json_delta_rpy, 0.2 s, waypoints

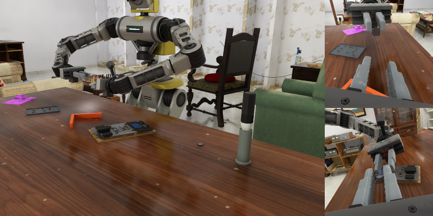R 399 -22 946, -1 100 -2, 100 1 1, 16. L 404 70 909, -14 -97 -21, -96 18 -23, 27. Base. Camera 1199 1130 1194, -73 -63 -28, -66 75 2

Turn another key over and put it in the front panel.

{"right": {"position": {"x": 0.7, "y": 12.7, "z": 1.8}, "rotation": {"roll": 1.0, "pitch": 0.5, "yaw": -0.9}, "grip": 0.09}, "left": {"position": {"x": -2.2, "y": -18.1, "z": 10.4}, "rotation": {"roll": -7.1, "pitch": 9.7, "yaw": 5.4}}, "base": {"forward": -0.1, "left": 0.0, "turn_left": 0.0}}
